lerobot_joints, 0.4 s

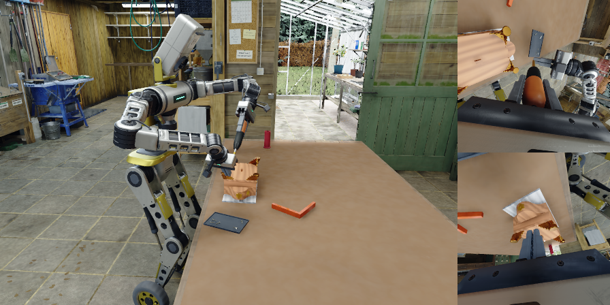R joints 72 65 -86 104 -65 56 -62, 422 -188 150, 2 64 -77, -100 4 0, 2. L joints 97 29 -93 99 -64 52 57, 430 -51 288, -3 -66 -75, -10 -74 66, 34. Torso joints 414. Base. Camera 850 -1301 646, -34 88 -32, 93 36 0
{"right_j1.pos": 72.4, "right_j2.pos": 65.4, "right_j3.pos": -86.4, "right_j4.pos": 104.0, "right_j5.pos": -65.0, "right_j6.pos": 56.3, "right_j7.pos": -62.1, "right_grip.pos": 1, "left_j1.pos": 97.4, "left_j2.pos": 29.3, "left_j3.pos": -92.6, "left_j4.pos": 99.2, "left_j5.pos": -64.3, "left_j6.pos": 52.3, "left_j7.pos": 56.9, "left_grip.pos": 31, "t1.pos": 414.0, "forward.pos": 0.0, "left.pos": 0.0, "turn_left.pos": 0.0}

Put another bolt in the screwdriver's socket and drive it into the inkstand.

{"right_j1.pos": 73.1, "right_j2.pos": 64.9, "right_j3.pos": -86.2, "right_j4.pos": 104.7, "right_j5.pos": -65.6, "right_j6.pos": 56.5, "right_j7.pos": -60.3, "right_grip.pos": 0, "left_j1.pos": 97.4, "left_j2.pos": 29.5, "left_j3.pos": -92.5, "left_j4.pos": 99.3, "left_j5.pos": -64.3, "left_j6.pos": 52.3, "left_j7.pos": 56.9, "left_grip.pos": 22, "t1.pos": 414.1, "forward.pos": 0.0, "left.pos": 0.0, "turn_left.pos": 0.0}
